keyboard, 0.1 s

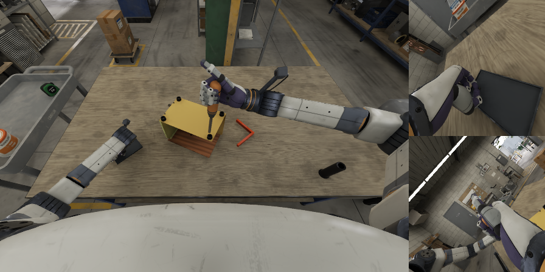R -17 264 286, -79 -16 -60, -58 -14 80, 0, tips 66 95 79, 22 34 70, 5 30 64, -11 28 62, -28 41 73. L -445 709 322, -5 100 0, 99 5 11, 0, tips 18 -40 105, 19 -53 107, 6 -44 65, -10 -42 58, -21 -41 53. Base. Head 0 58. Camera 718, 0 85 53, 100 0 0

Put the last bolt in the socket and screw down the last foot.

L> d2 r9 s6 thumb 0 -1 0 index 1 1 -1
